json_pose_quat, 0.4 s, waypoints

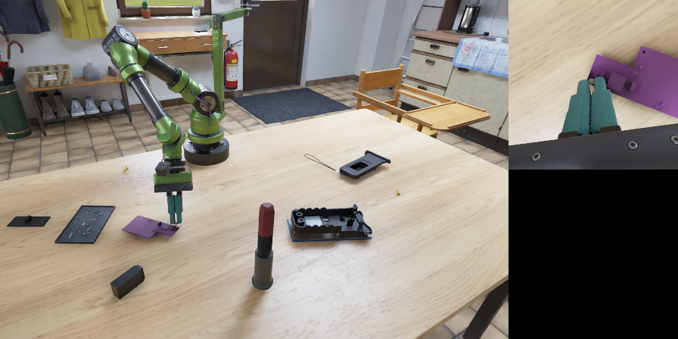R 89 -406 32, 21 -46 -86, -91 -42 0, 6. Camera 453 -982 584, -22 83 -52, 96 28 3
{"arm": {"position": [0.089, -0.406, 0.032], "rotation": [0.141, 0.811, -0.522, 0.223], "gripper": 0.006}}

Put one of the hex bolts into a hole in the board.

{"arm": {"position": [0.088, -0.406, 0.036], "gripper": 0.000}}
